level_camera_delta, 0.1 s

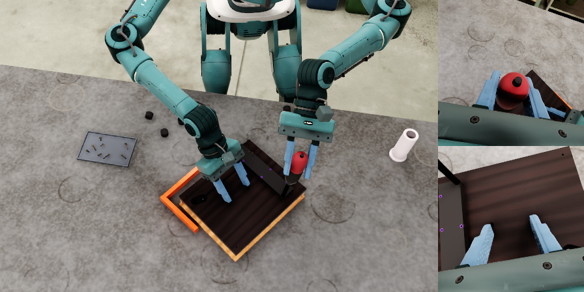R 47 1004 516, 41 81 -42, -71 0 -70, 56. L 171 832 471, -16 64 -75, -98 -6 17, 33. Base. Camera 1830, 0 84 54, 100 0 0

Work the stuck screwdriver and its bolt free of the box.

R500519500502500502500 L507503500499500500477 B500500500
